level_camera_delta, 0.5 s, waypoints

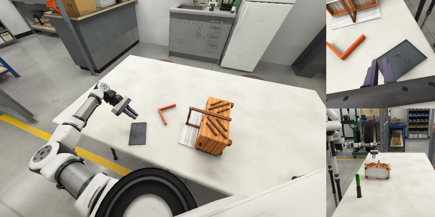R -161 567 433, 71 65 -27, -36 0 -93, 12. Base. Head -16 49. Camera 657, 0 76 65, 100 0 0

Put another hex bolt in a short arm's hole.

R489546499498497494500 B500500500 E500500
